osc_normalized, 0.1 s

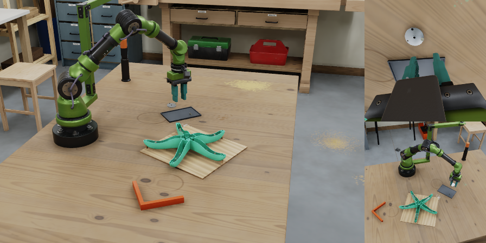R 315 360 51, 1 -1 -100, 68 73 0, 32. Camera 788 -1380 809, -23 87 -44, 97 25 -1

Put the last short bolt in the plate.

[0.027, -0.023, 0.001, -0.078, -0.080, 0.024, 0.31]
